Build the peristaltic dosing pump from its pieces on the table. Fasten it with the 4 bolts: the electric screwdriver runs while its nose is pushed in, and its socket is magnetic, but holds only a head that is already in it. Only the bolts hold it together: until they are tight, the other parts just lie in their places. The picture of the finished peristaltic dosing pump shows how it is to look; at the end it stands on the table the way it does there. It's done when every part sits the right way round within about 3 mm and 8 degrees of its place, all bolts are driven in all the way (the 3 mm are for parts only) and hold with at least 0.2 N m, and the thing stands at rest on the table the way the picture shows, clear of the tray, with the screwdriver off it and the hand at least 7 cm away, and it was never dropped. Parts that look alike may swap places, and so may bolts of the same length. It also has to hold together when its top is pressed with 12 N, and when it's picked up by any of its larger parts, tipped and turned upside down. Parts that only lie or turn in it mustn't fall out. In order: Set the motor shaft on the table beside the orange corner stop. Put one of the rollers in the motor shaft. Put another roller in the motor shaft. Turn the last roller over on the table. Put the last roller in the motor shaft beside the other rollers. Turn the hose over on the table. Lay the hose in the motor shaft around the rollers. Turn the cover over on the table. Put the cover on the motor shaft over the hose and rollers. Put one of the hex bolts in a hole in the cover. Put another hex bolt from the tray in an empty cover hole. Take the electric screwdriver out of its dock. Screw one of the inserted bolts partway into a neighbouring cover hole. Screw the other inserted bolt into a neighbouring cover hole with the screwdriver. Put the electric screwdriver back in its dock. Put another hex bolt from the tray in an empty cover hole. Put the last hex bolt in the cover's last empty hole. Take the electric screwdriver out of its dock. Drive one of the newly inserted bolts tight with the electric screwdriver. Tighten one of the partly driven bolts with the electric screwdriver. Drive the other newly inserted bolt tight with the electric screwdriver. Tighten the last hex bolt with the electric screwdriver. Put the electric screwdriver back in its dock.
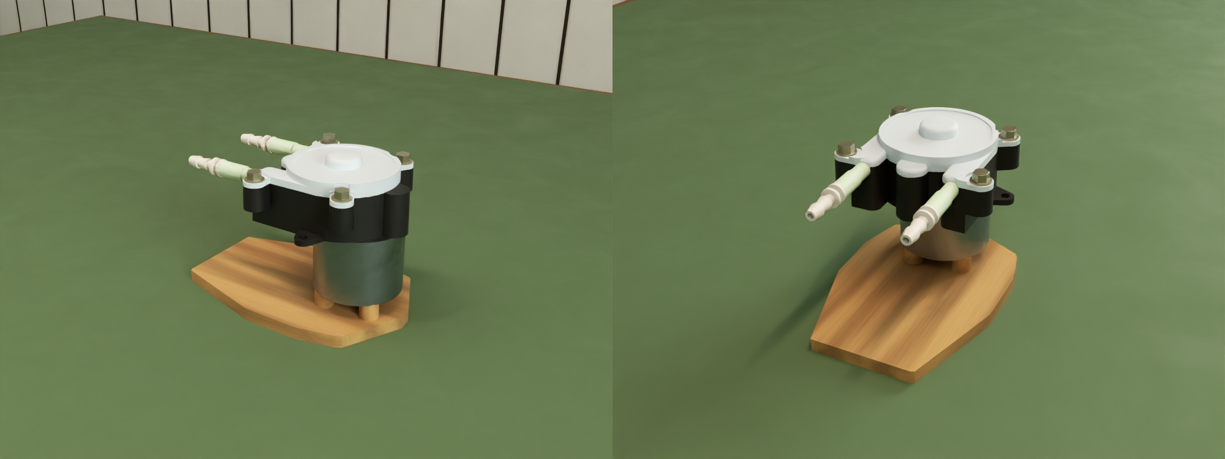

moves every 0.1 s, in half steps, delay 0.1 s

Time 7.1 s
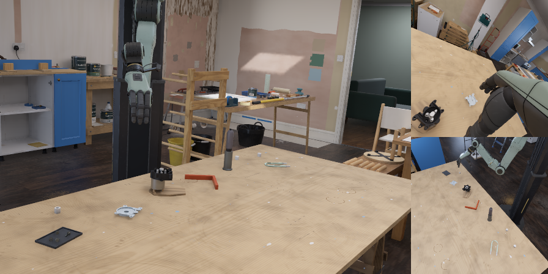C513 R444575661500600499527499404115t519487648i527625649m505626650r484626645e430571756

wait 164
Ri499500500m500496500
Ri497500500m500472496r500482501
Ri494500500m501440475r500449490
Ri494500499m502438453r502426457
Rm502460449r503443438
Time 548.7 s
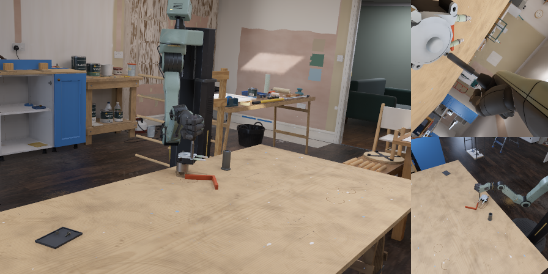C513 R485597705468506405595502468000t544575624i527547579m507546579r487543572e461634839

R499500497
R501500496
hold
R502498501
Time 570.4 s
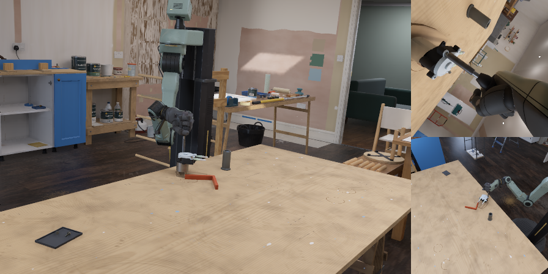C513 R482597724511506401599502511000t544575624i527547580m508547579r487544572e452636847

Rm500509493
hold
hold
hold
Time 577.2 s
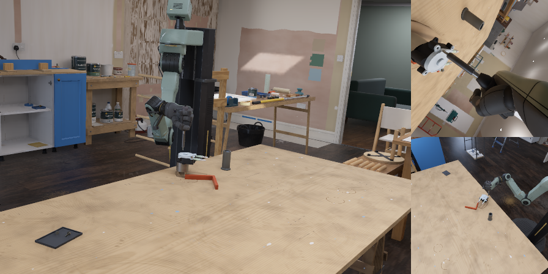C513 R482591725516506402599502516000t544575624i527547579m507547579r487543572e451635842

R516490497502516507500
R525492496502522511500
R532496495503526514500i502509490
R534498495503530516500
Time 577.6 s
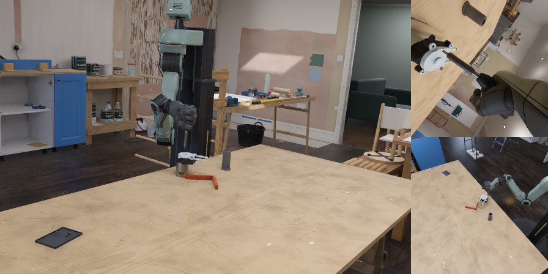C513 R485590724506507400600507507000t544575624i527547579m507547579r487543572e454635843

R534500495501530515500
R534500495501528513500
R532498495501528513500i501509490
R530498494501528513500r499509493
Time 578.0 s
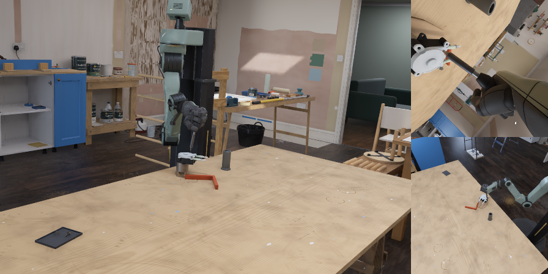C513 R492591722484507402597518485000t544575624i527547579m507547579r487543572e461635843

R525510496503522510500
R517518500502514505500
R506514500501506503500
hold
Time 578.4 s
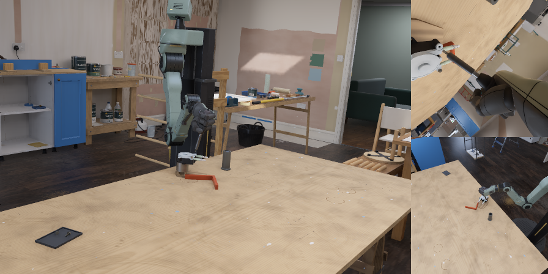C513 R497592722467506406592526470000t544575623i527547579m507547579r487544572e466634843

Ri500509490
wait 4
Rr499509494
hold
hold
hold
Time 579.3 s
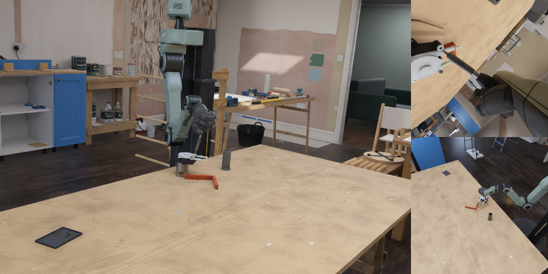C513 R497593722467505406591526469000t544575624i526547580m507547579r487544572e466634843

hold
hold
Ri501508490m501508492r499508493
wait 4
Rm500509493
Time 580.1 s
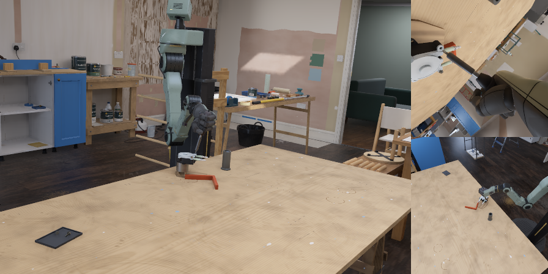C513 R497593722467505406591526469000t544575624i527547579m507546579r487544572e466634843

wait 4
Rm499509493
hold
hold
R499500502
R497504503
R495506502
R495504502m500509493
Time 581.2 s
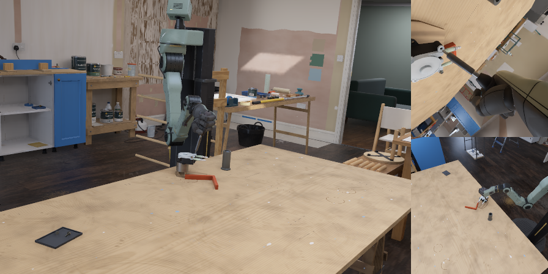C513 R496594722467505406591526469000t544575624i527547579m507547579r487544572e466635844

hold
R500498500
Ri501508490
hold
hold
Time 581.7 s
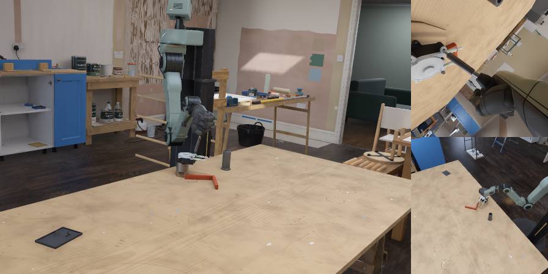C513 R496594722467505406591526469000t544575624i527547579m507547579r487544572e465635844

R500500500
R500502500
R499504502
hold
R502502501m501509493
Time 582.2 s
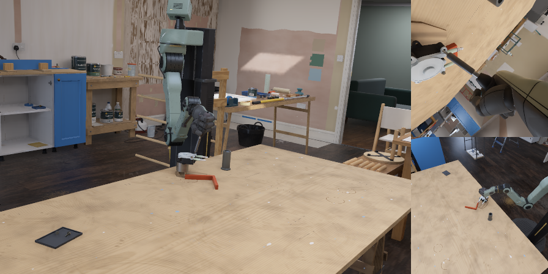C513 R496595722467505406591526469000t544575624i527547579m507547579r487544572e465635845

R503502499
R503500499
R503500499
hold
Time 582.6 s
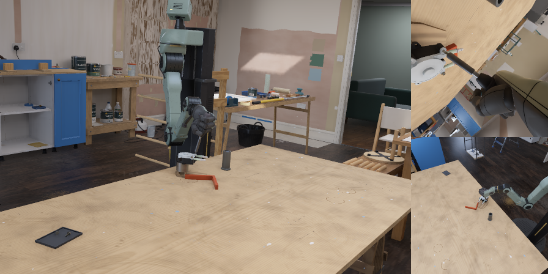C513 R496595722467506406591526469000t544575624i527547579m507547579r487544572e465635844

R502498501m500509493r500509493
R502498501
R497500501500500496500
R490500503497500490500
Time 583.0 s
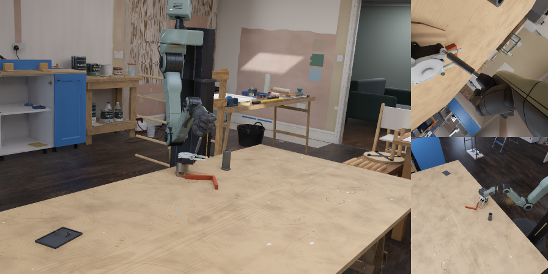C513 R497595722467505406591526469000t544575624i527547579m507547579r487544572e466635844

R485498505496502488500
R485498507496502488500m499509493
R485500507496500488500
R483500505497500486500
